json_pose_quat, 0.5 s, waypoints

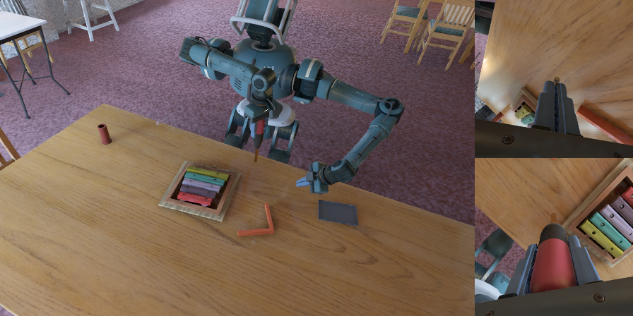R 371 133 1048, -1 -2 -100, 89 -45 0, 35. L 351 317 849, -16 -63 -76, 79 38 -49, 2. Base. Camera 1203 427 1718, -67 -30 -67, -43 90 3
{"right": {"position": [0.371, 0.133, 1.048], "rotation": [0.004, 0.853, 0.522, -0.011], "gripper": 0.035}, "left": {"position": [0.351, 0.317, 0.849], "rotation": [0.082, 0.442, 0.826, -0.339], "gripper": 0.002}, "base": [0.000, 0.000, 0.000]}

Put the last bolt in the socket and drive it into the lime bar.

{"right": {"position": [0.371, 0.133, 1.050], "gripper": 0.000}, "left": {"position": [0.356, 0.283, 0.850], "rotation": [-0.021, 0.189, 0.883, -0.428], "gripper": 0.000}}
